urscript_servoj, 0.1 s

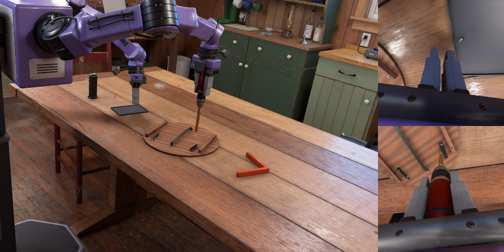R joints 130 54 43 93 -41 -92 -135, 532 -349 240, 0 0 -100, 14 -99 0, 31. L joints 96 22 57 84 -52 -61 40, 516 48 66, -6 -23 -97, 46 86 -23, 10. Torso joints 759. Base. Camera -372 -1288 639, 62 68 -38, 76 -63 12
servoj([2.2633, 0.9491, 0.7419, 1.6167, -0.7100, -1.5999, -2.3521]) # right
rq_move(171) # right
servoj([1.6769, 0.3792, 1.0029, 1.4691, -0.9011, -1.0575, 0.6906]) # left
rq_move(229) # left
set_torso([0.759])
set_base([0.000, 0.000, 0.0000])

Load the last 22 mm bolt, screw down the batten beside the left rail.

servoj([2.2196, 0.9830, 0.7326, 1.5553, -0.7449, -1.5769, -2.4529]) # right
rq_move(255) # right
servoj([1.7280, 0.3384, 0.9370, 1.5277, -1.0753, -1.0407, 0.6428]) # left
rq_move(228) # left
set_base([0.000, 0.000, -0.0002])
